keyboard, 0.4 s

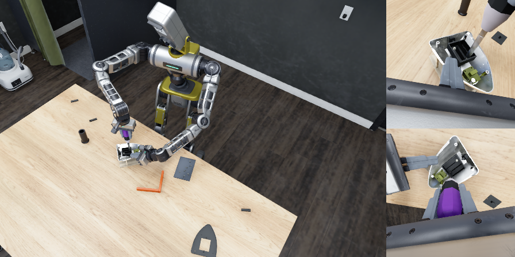R -298 1267 999, 1 100 0, -98 1 17, 32. L -268 1374 944, -82 49 30, 35 1 94, 0. Base. Camera 2222, 4 76 64, 100 -5 0

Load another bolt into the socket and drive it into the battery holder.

R> f2 w1 x10 L> z3
